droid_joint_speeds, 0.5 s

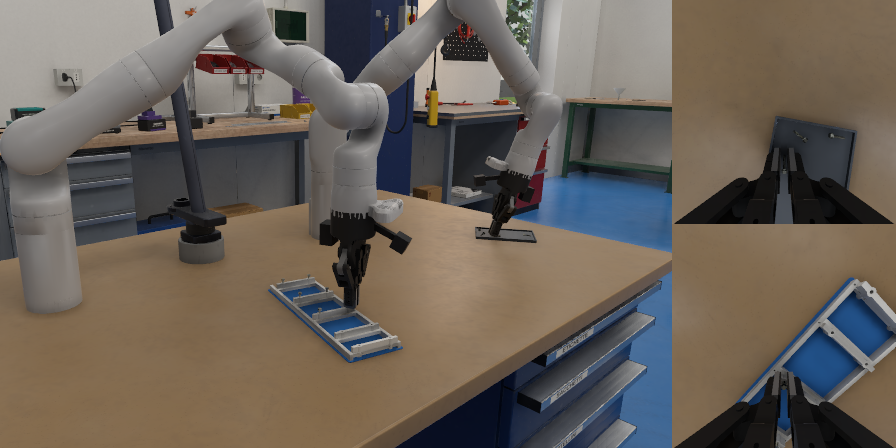R joints 72 60 59 87 -54 66 -155, 458 30 48, -1 0 -100, 45 -89 0, 6. L joints -39 48 13 93 -10 57 10, 350 640 33, -19 -20 -96, -72 70 0, 7. Camera 1093 -584 408, -71 65 -26, 67 74 1

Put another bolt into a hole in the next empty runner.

[0.01, 0.00, 0.00, 0.00, 0.00, 0.00, 0.00, 1.00, 0.00, 0.01, 0.00, 0.00, 0.00, -0.01, 0.00, 0.90]
